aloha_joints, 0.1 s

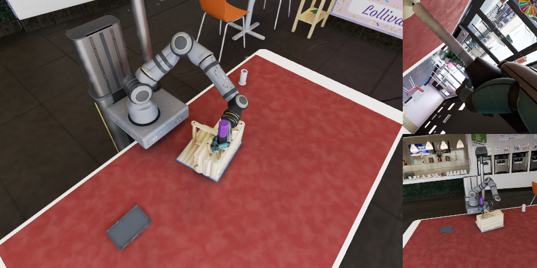R joints -72 50 -59 100 -47 69 30, 468 -13 263, -35 -93 -8, 94 -34 -6, 0, tips 31 55 85, 16 29 61, 4 28 60. Torso joints 515. Base. Camera 761 -390 946, -40 46 -79, 74 67 1
[-1.260, 0.865, -1.026, 1.741, -0.813, 1.201, 0.521, 0.00, 0.031, 0.055, 0.085, 0.016, 0.029, 0.061, 0.004, 0.028, 0.060, 0.515, 0.000, 0.000, 0.000]

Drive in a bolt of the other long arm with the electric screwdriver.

[-1.261, 0.860, -1.027, 1.741, -0.812, 1.200, 0.521, 0.00, 0.029, 0.060, 0.082, 0.018, 0.037, 0.043, 0.004, 0.037, 0.047, 0.515, 0.000, 0.000, 0.000]
